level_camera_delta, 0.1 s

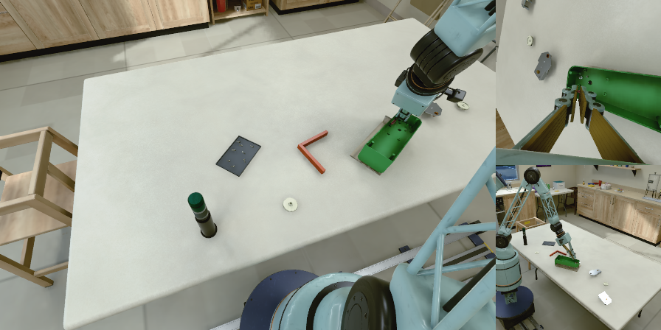R 519 545 562, 39 84 37, -60 54 -59, 6. Base. Head 2 57. Camera 664, 0 84 55, 100 0 0

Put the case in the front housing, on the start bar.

R500500500500500500502 B500500500
